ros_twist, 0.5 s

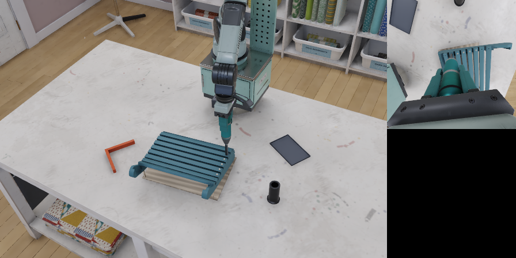R 399 162 256, 0 0 -100, 99 14 0, 37. Camera 1338 677 1272, -59 -41 -69, -51 85 -7

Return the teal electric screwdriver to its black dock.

twist: {linear: {x: 0.000, y: 0.000, z: 0.000}, angular: {x: 0.00, y: 0.00, z: 0.00}}
gripper: {position: 0.028}
